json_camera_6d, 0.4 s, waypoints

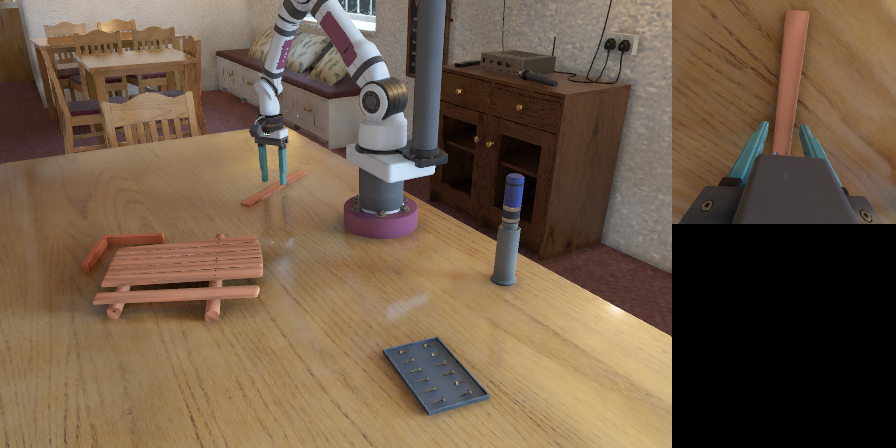R -166 -122 1552, 1 91 41, 89 17 -41, 46. Camera 550, -1 -91 -41
{"arm": {"position": [-0.166, -0.122, 1.552], "rotation": [0.446, -0.372, 0.814, 0.895, 0.170, -0.413], "gripper": 0.046}}

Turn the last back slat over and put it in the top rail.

{"arm": {"position": [-0.164, -0.122, 1.555], "rotation": [0.446, -0.379, 0.811, 0.895, 0.171, -0.413], "gripper": 0.046}}
